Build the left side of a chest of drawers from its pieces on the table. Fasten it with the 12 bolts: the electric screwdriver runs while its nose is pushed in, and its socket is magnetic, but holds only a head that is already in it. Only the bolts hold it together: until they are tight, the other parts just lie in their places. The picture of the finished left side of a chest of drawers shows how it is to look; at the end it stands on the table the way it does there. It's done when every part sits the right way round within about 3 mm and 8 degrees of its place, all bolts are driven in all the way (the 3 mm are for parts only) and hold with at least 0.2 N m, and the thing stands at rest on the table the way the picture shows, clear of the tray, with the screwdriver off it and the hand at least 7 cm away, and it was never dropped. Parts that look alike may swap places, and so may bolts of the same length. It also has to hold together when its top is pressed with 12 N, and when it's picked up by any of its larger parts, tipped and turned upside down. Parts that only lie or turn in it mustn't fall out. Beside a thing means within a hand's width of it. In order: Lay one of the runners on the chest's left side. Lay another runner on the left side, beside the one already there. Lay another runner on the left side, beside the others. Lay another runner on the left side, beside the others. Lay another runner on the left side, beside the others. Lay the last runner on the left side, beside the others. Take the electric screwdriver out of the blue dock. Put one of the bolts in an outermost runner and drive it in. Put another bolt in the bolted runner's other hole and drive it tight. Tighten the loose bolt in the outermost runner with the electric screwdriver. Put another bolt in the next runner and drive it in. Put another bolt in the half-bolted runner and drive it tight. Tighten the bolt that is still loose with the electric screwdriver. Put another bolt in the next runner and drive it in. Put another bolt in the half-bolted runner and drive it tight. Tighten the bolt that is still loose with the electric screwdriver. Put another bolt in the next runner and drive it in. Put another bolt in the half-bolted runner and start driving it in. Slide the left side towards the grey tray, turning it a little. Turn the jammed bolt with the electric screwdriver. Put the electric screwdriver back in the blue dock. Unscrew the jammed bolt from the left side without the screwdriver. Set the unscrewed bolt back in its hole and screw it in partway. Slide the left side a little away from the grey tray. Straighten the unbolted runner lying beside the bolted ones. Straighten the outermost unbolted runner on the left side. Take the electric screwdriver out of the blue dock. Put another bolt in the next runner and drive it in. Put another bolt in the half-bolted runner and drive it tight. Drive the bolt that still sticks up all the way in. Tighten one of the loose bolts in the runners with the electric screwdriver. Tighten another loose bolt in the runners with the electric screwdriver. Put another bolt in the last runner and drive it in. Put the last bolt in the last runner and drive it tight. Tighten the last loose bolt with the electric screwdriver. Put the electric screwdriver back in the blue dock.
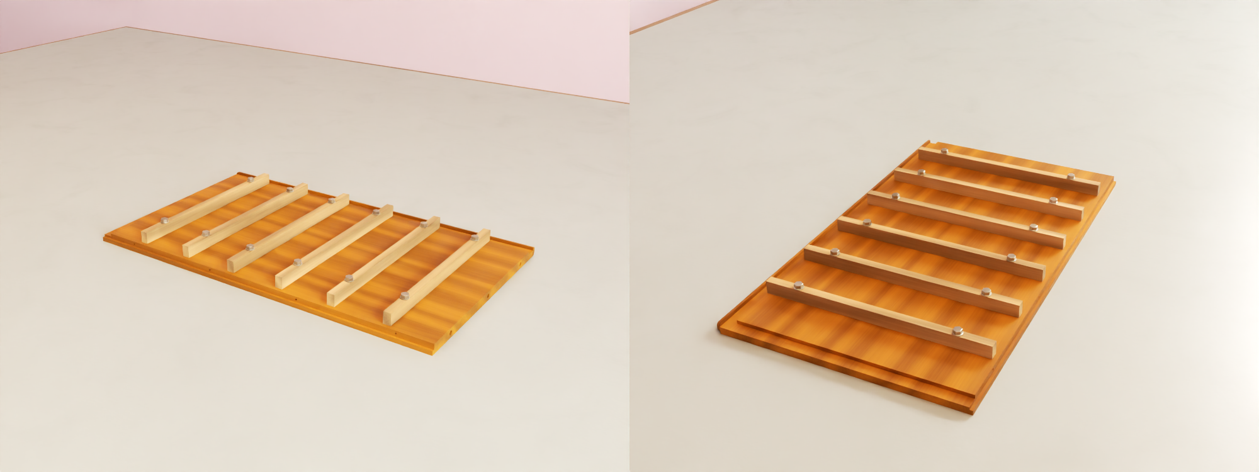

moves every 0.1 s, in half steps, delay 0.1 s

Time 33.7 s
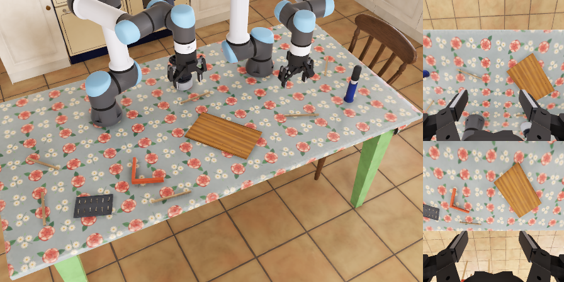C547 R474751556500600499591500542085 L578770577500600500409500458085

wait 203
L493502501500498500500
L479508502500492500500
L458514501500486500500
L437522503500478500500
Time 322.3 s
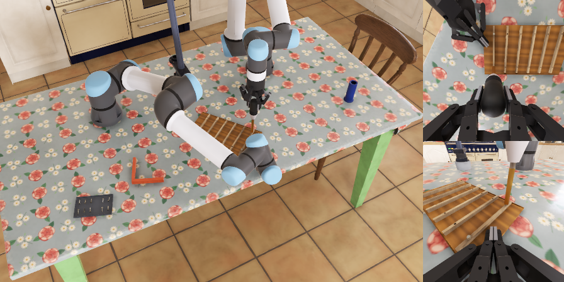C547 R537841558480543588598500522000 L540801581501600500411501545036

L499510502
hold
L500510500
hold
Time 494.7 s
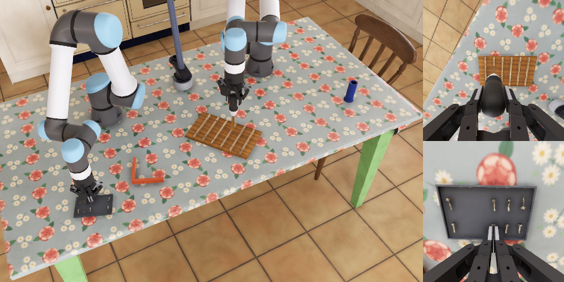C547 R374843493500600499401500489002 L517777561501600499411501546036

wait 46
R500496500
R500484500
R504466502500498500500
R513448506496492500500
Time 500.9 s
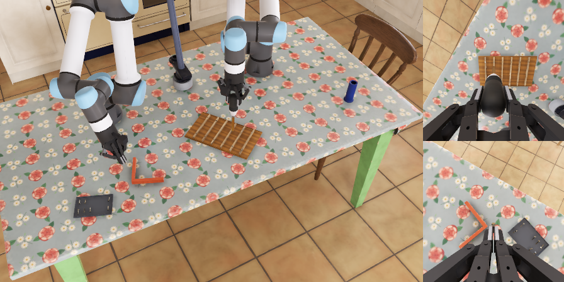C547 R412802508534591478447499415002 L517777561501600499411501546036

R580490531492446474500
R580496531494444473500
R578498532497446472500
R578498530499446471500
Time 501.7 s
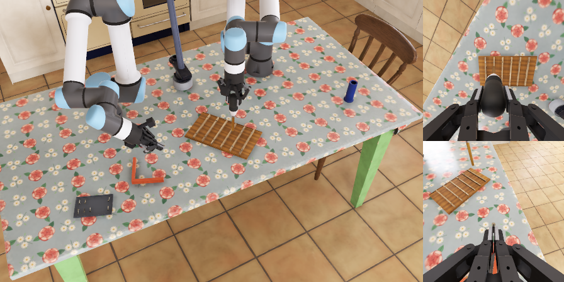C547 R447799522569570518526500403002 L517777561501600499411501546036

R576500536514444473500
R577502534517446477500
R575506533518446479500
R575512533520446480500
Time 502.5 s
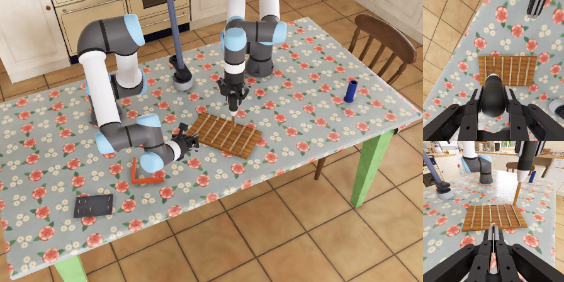C547 R481804537545539581588499452002 L517777561501600499411501546036

R570556531525452493500 L478498510500484500500
R569560528524454495500 L469496517500472500500
R569564532522458494500 L463498519500466500500
R567564542521462496500 L464500517499470502500
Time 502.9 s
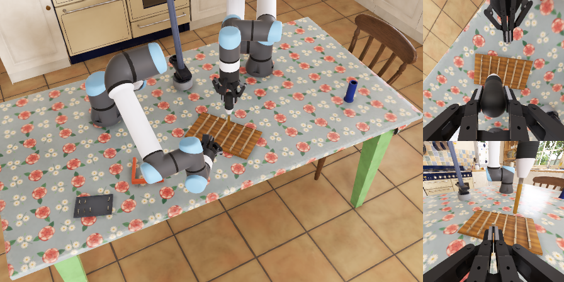C547 R496815544514523596599500485002 L512776564501600499405501531036

R557562554518468499500 L475506513501478503500
R539554565513480501500 L485514509
R524542565 L496522505500498500500
R509524550 L500522500
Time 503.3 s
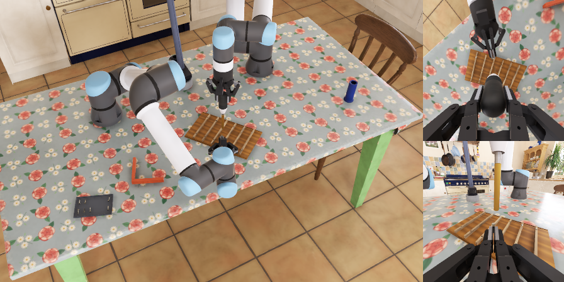C547 R506827557495512599600499505002 L507779566500600499402500518036

R501512533 L500516500
R498506514 L500508500
hold
R501500498
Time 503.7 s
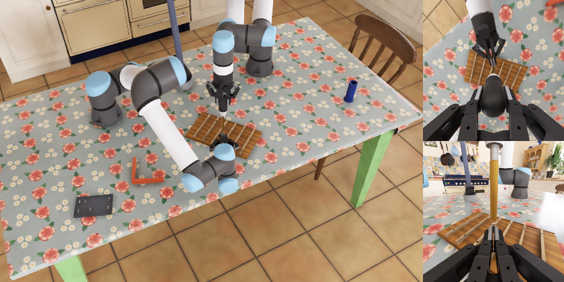C547 R507830563495512599600499505002 L507782566500600499402501518036

hold
hold
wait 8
L502500501
L502504501
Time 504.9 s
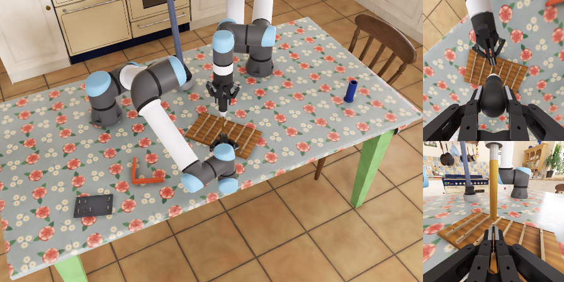C547 R507829562495512599600500505002 L507782566501600499402501518036

L500506500
L498506499
L500504500
L500504500
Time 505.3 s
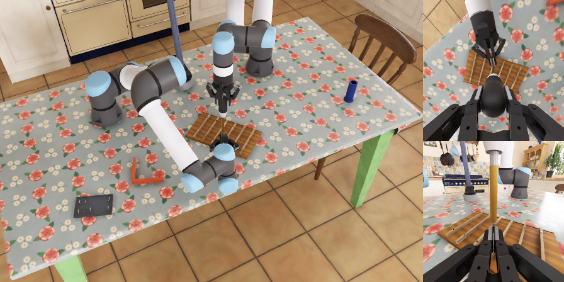C547 R507829562495512599600500505002 L507784566501600499402501518036

L500504500
hold
L499500502
L499500502
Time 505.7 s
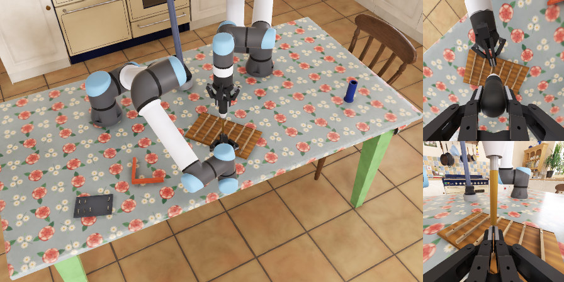C547 R507829562495512599600500505002 L507785566501600499402501518036

hold
L500500500
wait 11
L500500500502492501500
L500500500502478501500
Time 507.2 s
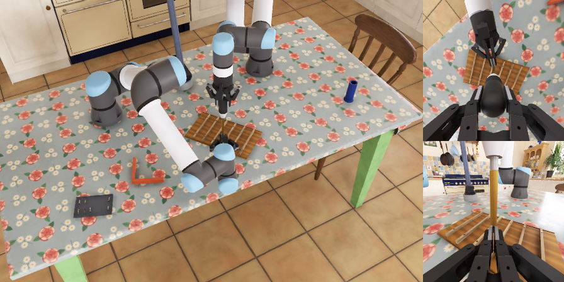C547 R507830563495512599600500505002 L507785566501600499402501518036

L498502499500470500500
L498500499500470500500
L500500500500468500500
R500498500 L503500499500468500500
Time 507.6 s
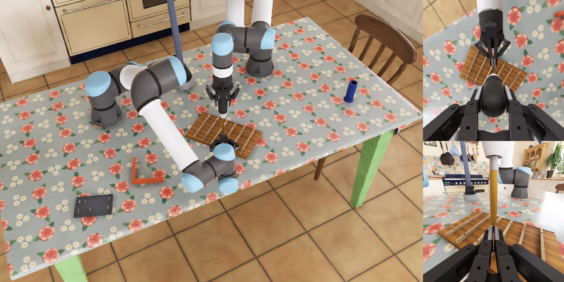C547 R507830562495512599600500505002 L507785566501600499400501498036

L503500499500468500500
L502500501500468500500
L501500503500470500500
L499500502500470500500
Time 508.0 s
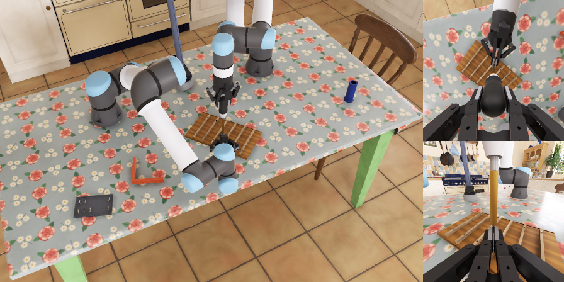C547 R507830562495512599600500505002 L507785566501600499404501474036

L500500500501490498500
L500500500501528498500
L500500500502556501500
L500500500500564500500
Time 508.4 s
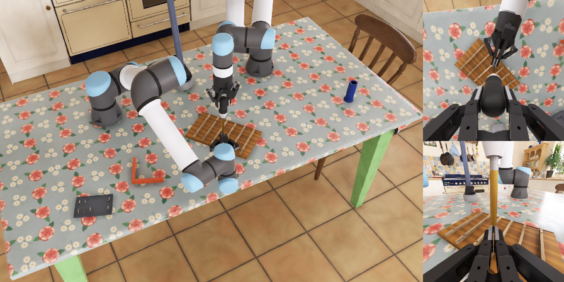C547 R507830563495512599600500505002 L507785566501600499404501471036

L500500500500564500500
L500500500500562500500
L500500500500562500500
L500500500500564500500
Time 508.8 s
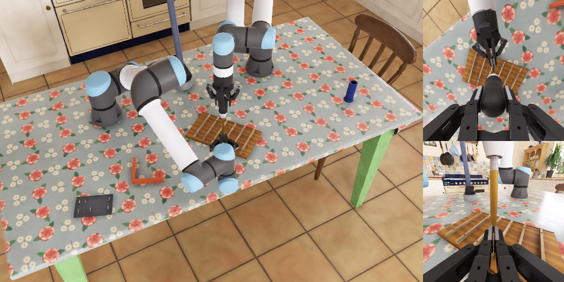C547 R507829562495512599600500505002 L507785566500600499402501519036

L500500500500564500500
L500498500500564500500
L500498500500544500500
L500498500500506500500
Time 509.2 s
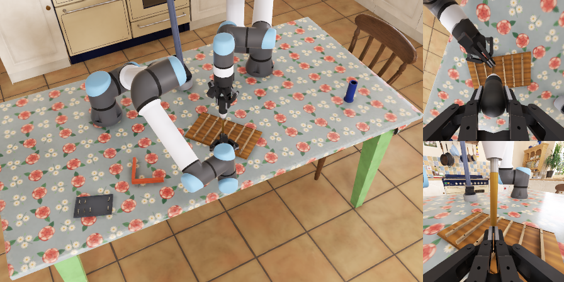C547 R507829563495512599600500505002 L507785566500600498423501563036

L500500500500480500500
L500500500500472500500
L500502500500472500500
L500502500500472500500
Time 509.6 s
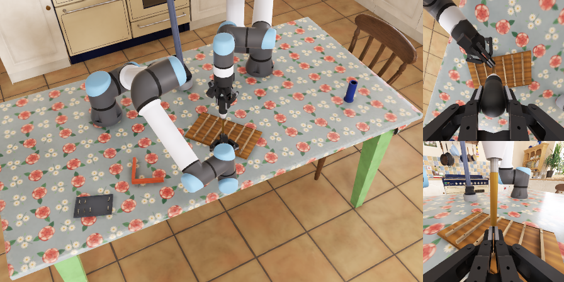C547 R507829562495512599600500505001 L507785566500600498419501558036

L500500500500480500500
L500500500500490500500
hold
hold
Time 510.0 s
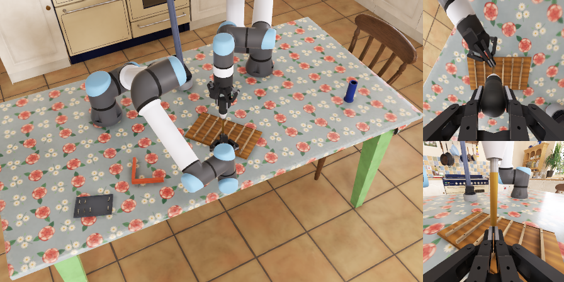C547 R507830562495512599600500505002 L507785566500600498411501546036

hold
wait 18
R500500500500498500514
R500500500500498500507
hold
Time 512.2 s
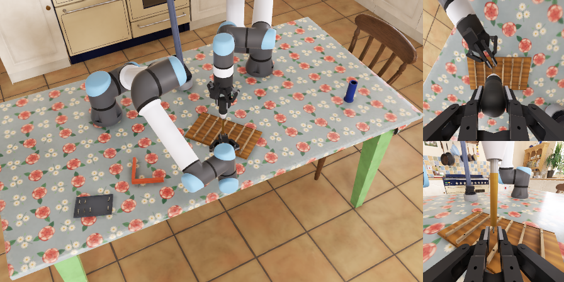C547 R507829562495513599600500505021 L507785566500600498411501545036

hold
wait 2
R499500497
R501498483
R508498473497496501500
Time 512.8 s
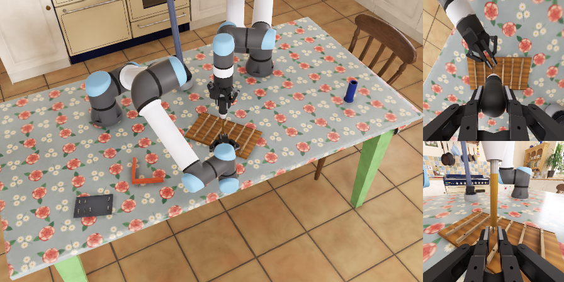C547 R507829562495512599600500506013 L507785566500600498411501545036

R525502483486482498500
R541506501474468495500
R548508515466460492500
R545512522465456491487 L500500500
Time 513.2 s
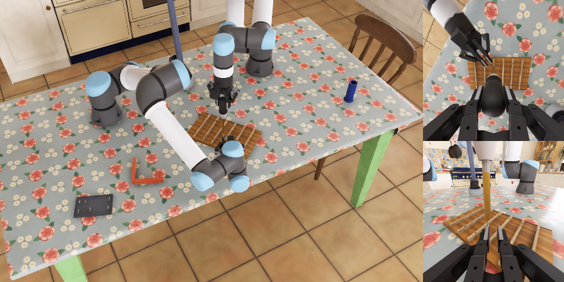C547 R512830559483523596598499518013 L507785566500600498411501545036

R544512528463452486500 L500512500
R543514526464452482500 L503524499
R542520523467454481500 L502532501
R536532518471460481500 L500534500
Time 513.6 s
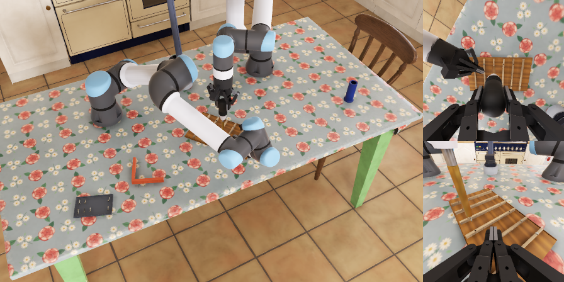C547 R522832564457549576587499550000 L507788566500600498411501545036

R521538511480472487500 L500528500
R508536506488484493500 L500518500
R504530502 L500508500
R502518501499498497500
